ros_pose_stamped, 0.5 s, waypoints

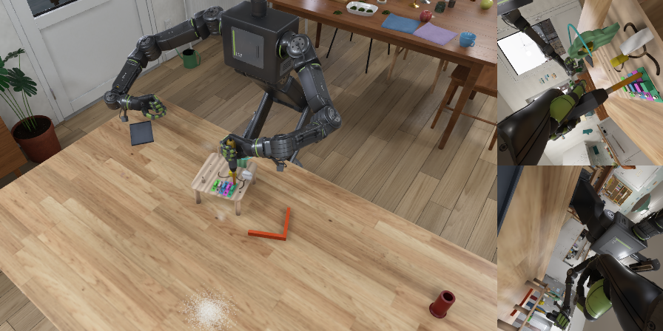R 474 -163 902, 16 98 -12, -99 16 -1, 0, tips 17 39 106, 19 51 108, 6 43 70, -10 41 62, -22 40 56. L 609 259 999, 83 -46 -32, 51 86 7, 0, tips 65 -96 79, 21 -30 71, 5 -27 61, -11 -27 54, -27 -32 60. Base. Camera 1253 895 1890, -55 -43 -71, -60 80 -2
right_pose: {position: {x: 0.4738, y: -0.1633, z: 0.9021}, orientation: {x: -0.486, y: 0.567, z: 0.428, w: 0.508}}
right_gripper: {position: 0.0000}
right_thumb: {thumb_x: 0.0171, thumb_y: 0.0388, thumb_z: 0.1058}
right_index: {index_x: 0.0192, index_y: 0.0509, index_z: 0.1075}
right_middle: {middle_x: 0.0061, middle_y: 0.0433, middle_z: 0.0697}
right_ring: {ring_x: -0.0096, ring_y: 0.0410, ring_z: 0.0622}
right_little: {little_x: -0.0217, little_y: 0.0401, little_z: 0.0563}
left_pose: {position: {x: 0.6094, y: 0.2595, z: 0.9989}, orientation: {x: 0.235, y: 0.777, z: -0.125, w: 0.571}}
left_gripper: {position: 0.0000}
left_thumb: {thumb_x: 0.0652, thumb_y: -0.0956, thumb_z: 0.0790}
left_index: {index_x: 0.0214, index_y: -0.0296, index_z: 0.0715}
left_middle: {middle_x: 0.0053, middle_y: -0.0274, middle_z: 0.0605}
left_ring: {ring_x: -0.0112, ring_y: -0.0267, ring_z: 0.0537}
left_little: {little_x: -0.0268, little_y: -0.0320, little_z: 0.0603}
base: {forward: 0.0000, left: 0.0000, turn_left: 0.000}

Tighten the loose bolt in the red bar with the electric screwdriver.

right_pose: {position: {x: 0.4739, y: -0.1632, z: 0.9020}, orientation: {x: -0.486, y: 0.567, z: 0.429, w: 0.508}}
right_thumb: {thumb_x: 0.0173, thumb_y: 0.0403, thumb_z: 0.1050}
right_index: {index_x: 0.0191, index_y: 0.0507, index_z: 0.1067}
right_middle: {middle_x: 0.0058, middle_y: 0.0430, middle_z: 0.0703}
right_ring: {ring_x: -0.0096, ring_y: 0.0411, ring_z: 0.0620}
right_little: {little_x: -0.0215, little_y: 0.0402, little_z: 0.0563}
left_pose: {position: {x: 0.6096, y: 0.2599, z: 0.9903}, orientation: {x: 0.234, y: 0.777, z: -0.126, w: 0.571}}
left_thumb: {thumb_x: 0.0635, thumb_y: -0.0960, thumb_z: 0.0795}
left_index: {index_x: 0.0209, index_y: -0.0302, index_z: 0.0681}
left_middle: {middle_x: 0.0052, middle_y: -0.0296, middle_z: 0.0596}
left_ring: {ring_x: -0.0116, ring_y: -0.0289, ring_z: 0.0507}
left_little: {little_x: -0.0269, little_y: -0.0330, little_z: 0.0586}
base: {forward: -0.0001, left: 0.0000, turn_left: 0.000}
